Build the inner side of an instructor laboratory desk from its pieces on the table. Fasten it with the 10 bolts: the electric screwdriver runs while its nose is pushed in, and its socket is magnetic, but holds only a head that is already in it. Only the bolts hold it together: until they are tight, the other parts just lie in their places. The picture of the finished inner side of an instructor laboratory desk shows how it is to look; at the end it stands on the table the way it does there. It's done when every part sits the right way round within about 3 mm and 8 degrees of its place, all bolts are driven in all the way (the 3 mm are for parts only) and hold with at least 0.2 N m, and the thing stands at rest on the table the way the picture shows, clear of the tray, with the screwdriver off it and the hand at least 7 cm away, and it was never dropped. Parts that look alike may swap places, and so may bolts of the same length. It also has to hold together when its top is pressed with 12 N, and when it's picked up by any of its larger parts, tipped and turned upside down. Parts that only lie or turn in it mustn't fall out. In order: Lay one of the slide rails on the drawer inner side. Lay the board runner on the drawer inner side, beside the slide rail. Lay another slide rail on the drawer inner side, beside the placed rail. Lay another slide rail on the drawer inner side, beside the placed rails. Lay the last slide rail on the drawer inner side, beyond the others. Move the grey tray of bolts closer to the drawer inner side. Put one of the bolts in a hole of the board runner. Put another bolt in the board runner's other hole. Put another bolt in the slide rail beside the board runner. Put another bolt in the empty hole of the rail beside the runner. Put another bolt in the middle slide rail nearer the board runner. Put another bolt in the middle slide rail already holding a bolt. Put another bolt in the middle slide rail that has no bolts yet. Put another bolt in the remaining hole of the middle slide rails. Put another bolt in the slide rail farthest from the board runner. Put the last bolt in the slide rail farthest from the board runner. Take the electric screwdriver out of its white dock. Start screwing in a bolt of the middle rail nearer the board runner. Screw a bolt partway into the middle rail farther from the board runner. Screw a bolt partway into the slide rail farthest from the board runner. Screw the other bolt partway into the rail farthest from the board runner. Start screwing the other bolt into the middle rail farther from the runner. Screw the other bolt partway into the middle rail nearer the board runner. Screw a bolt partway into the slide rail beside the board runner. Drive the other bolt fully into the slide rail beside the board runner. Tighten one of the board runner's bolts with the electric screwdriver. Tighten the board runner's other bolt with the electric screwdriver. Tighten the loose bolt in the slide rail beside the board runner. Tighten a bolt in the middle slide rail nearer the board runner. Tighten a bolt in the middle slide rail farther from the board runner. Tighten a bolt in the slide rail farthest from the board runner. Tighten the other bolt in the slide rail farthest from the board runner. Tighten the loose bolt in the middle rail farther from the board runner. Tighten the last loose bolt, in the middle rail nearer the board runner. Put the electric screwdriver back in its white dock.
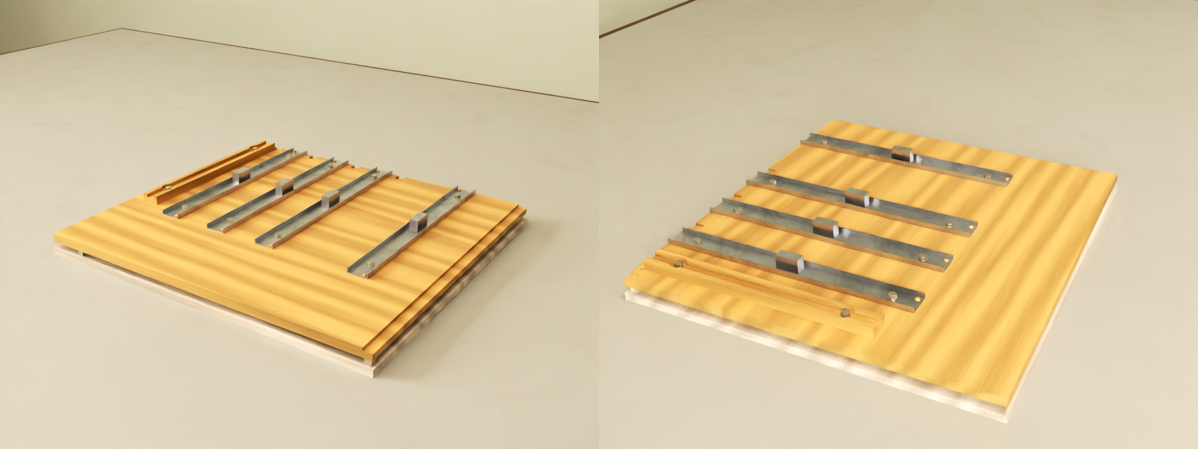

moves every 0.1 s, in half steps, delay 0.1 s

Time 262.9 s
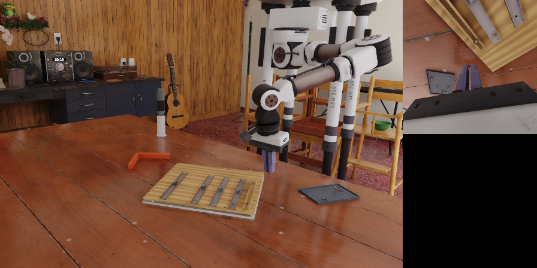C516 R551595486510599508436500577006e628506502

R443500507483558528500
R442500510486556531500
R442500510489556532500e519524510
R442500510493556533500
R442500511498556533500
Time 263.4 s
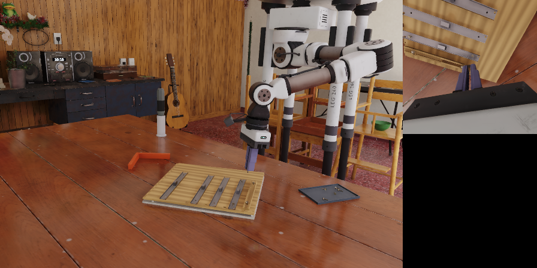C516 R536595489484599497484500599006e631512504

R445502513499552530500
R454510513502546527500e503542503
R463518510502536521500
R477528507503522514500
R489524504503510507500
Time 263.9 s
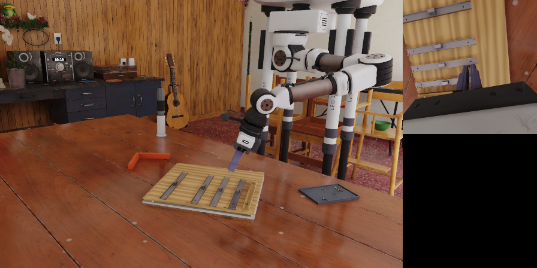C516 R523598492462592509524500597006e631523504

R496514501501504502500
R500504500
hold
hold
hold
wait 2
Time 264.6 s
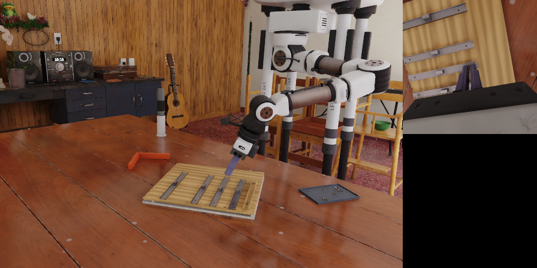C516 R523600492461592511527500596006e631525505

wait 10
R500502500
R500508500
R500514500
R500512500
R500508500
R500506500
